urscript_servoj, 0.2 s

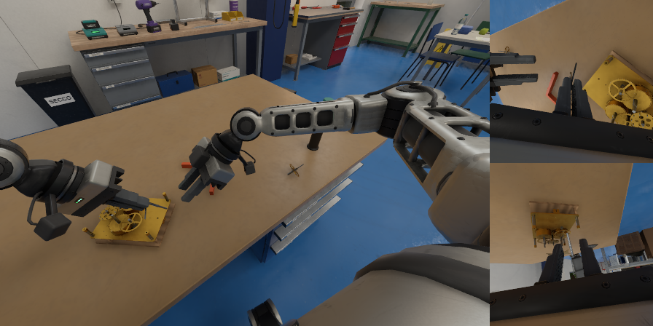R joints 77 46 -91 111 103 -42 144, 402 -17 152, 1 73 -68, -100 1 0, 26. L joints 58 46 -60 112 90 -74 -134, 406 80 156, 1 -56 -83, 20 81 -54, 4. Torso joints 383. Base. Head -25 45. Camera 114 -34 498, 64 -30 -71, -42 -91 0
servoj([1.3499, 0.8037, -1.5832, 1.9455, 1.8027, -0.7405, 2.5185]) # right
rq_move(195) # right
servoj([1.0186, 0.8079, -1.0509, 1.9603, 1.5626, -1.2887, -2.3355]) # left
rq_move(246) # left
set_torso([0.383])
set_base([0.000, 0.000, 0.0000])
set_head([-0.4313, 0.7856])

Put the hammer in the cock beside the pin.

servoj([1.4393, 0.8938, -1.6014, 1.9666, 1.8262, -0.8895, 2.5066]) # right
servoj([1.0993, 0.7213, -1.0815, 1.7617, 1.5468, -1.3858, -2.4314]) # left
rq_move(255) # left
set_torso([0.384])
set_base([0.000, 0.000, 0.0002])
set_head([-0.4293, 0.7854])
